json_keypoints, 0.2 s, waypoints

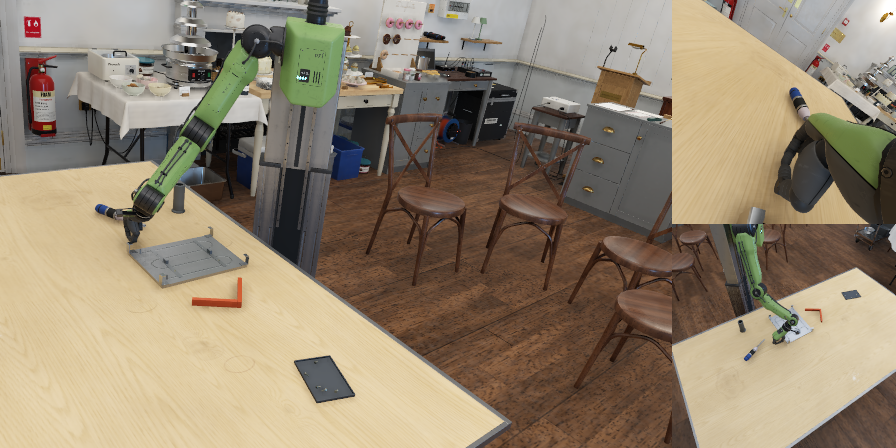R 287 -490 770, -6 -5 -100, -87 -49 7, 0, tips 18 39 106, 19 52 107, 6 45 64, -10 42 57. Base. Camera 1981 -69 1657, -91 11 -40, 5 99 15
{"arm": {"points": [293.5, -484.2, 889.8, 295.2, -485.1, 769.4, 277.8, -494.8, 770.8], "thumb": [17.8, 39.2, 105.7], "index": [19.4, 52.2, 107.5], "middle": [6.1, 44.6, 64.2], "ring": [-10.2, 42.2, 57.3]}, "base": [0.0, 0.0, 0.000]}

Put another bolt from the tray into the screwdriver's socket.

{"arm": {"points": [291.8, -483.9, 889.9, 295.1, -484.3, 769.5, 277.8, -494.2, 770.7], "thumb": [17.7, 42.4, 104.4], "index": [20.0, 48.5, 105.3], "middle": [6.1, 44.6, 64.5], "ring": [-10.1, 40.5, 58.8]}, "base": [-0.2, 0.0, -0.001]}
